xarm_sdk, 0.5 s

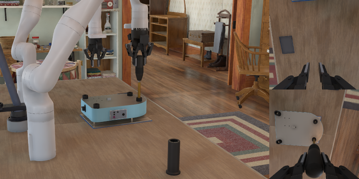R 533 -31 276, 0 1 -100, 99 15 0, 37. L 437 405 202, 0 0 -100, -100 -1 0, 24. Camera -65 -1671 565, 32 92 -24, 94 -33 1
right.set_servo_cartesian([533.1, -31.1, 275.8, 179.9, -0.3, 98.6])
right.set_gripper_position(370)
left.set_servo_cartesian([436.6, 405.1, 201.5, -179.9, 0.1, -89.5])
left.set_gripper_position(240)

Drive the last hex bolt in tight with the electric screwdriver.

right.set_servo_cartesian([533.8, -32.0, 262.8, 180.0, -0.4, 98.0])
right.set_gripper_position(273)
left.set_servo_cartesian([436.7, 405.1, 201.4, -179.9, 0.1, -89.5])
